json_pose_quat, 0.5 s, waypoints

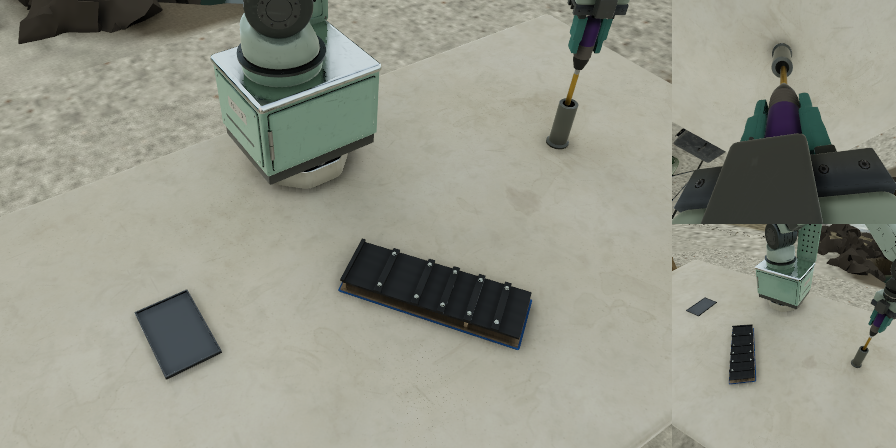R 253 497 237, 0 0 -100, -54 -84 0, 33. Camera 944 -500 898, -59 36 -72, 53 85 -1
{"arm": {"position": [0.253, 0.497, 0.237], "rotation": [0.002, 0.960, -0.279, -0.001], "gripper": 0.033}}

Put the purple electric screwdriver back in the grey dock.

{"arm": {"position": [0.255, 0.496, 0.176], "rotation": [0.004, 0.960, -0.280, 0.001], "gripper": 0.000}}
